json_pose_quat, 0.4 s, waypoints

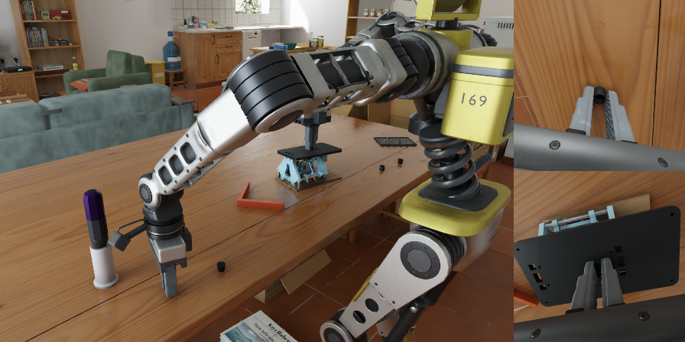R 418 -79 113, -4 6 -100, -22 -97 -5, 7. L 259 559 19, 0 1 -100, 94 -34 0, 16. Base. Camera -296 889 520, 65 -66 -38, -71 -70 1
{"right": {"position": [0.418, -0.079, 0.113], "rotation": [0.027, -0.993, 0.111, 0.022], "gripper": 0.007}, "left": {"position": [0.259, 0.559, 0.019], "rotation": [0.002, -0.820, -0.573, -0.003], "gripper": 0.016}, "base": [0.000, 0.000, 0.000]}

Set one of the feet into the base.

{"right": {"position": [0.417, -0.077, 0.110], "rotation": [0.002, -0.993, 0.114, -0.002], "gripper": 0.000}, "left": {"rotation": [0.002, -0.819, -0.573, -0.003], "gripper": 0.011}}
